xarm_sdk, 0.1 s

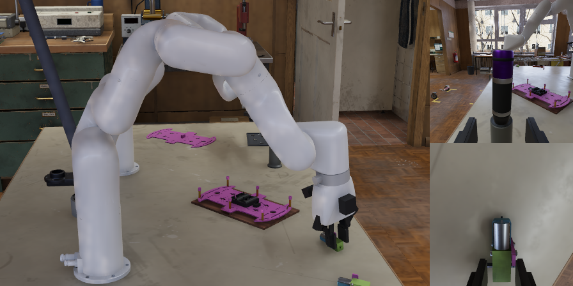R 606 -282 40, 14 9 -99, 88 44 16, 30. L 554 404 145, 11 -99 0, -99 -11 -1, 52. Camera 208 -1636 709, 8 95 -30, 100 -8 0
right.set_servo_cartesian([606.0, -281.5, 40.2, 170.7, -0.9, 116.6])
right.set_gripper_position(290)
left.set_servo_cartesian([553.7, 403.8, 144.9, -74.6, -89.6, 170.9])
left.set_gripper_position(494)

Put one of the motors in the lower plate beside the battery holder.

right.set_servo_cartesian([606.0, -281.6, 40.5, 170.7, -0.9, 116.6])
right.set_gripper_position(79)
left.set_servo_cartesian([553.6, 403.8, 144.9, -52.3, -89.7, 148.7])
